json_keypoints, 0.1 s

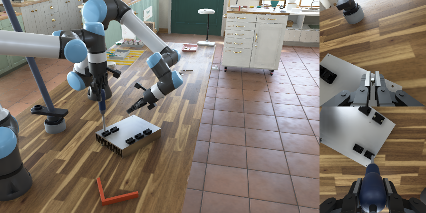R 302 -74 259, 0 -2 -100, 0 -100 2, 34. L 376 107 101, -78 -14 -61, 5 96 -29, 6. Camera 802 -1122 781, -20 87 -46, 97 22 0
{"right": {"points": [302.1, -72.1, 378.8, 302.4, -47.3, 258.3, 302.4, -101.1, 259.2]}, "left": {"points": [469.9, 123.8, 173.8, 376.9, 119.3, 97.0, 375.5, 94.3, 104.5]}}

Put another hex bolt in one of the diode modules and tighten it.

{"right": {"points": [302.7, -71.8, 379.5, 302.4, -52.0, 259.1, 302.5, -96.3, 260.0]}, "left": {"points": [472.6, 72.9, 163.9, 370.4, 65.5, 100.2, 372.0, 42.3, 104.8]}}
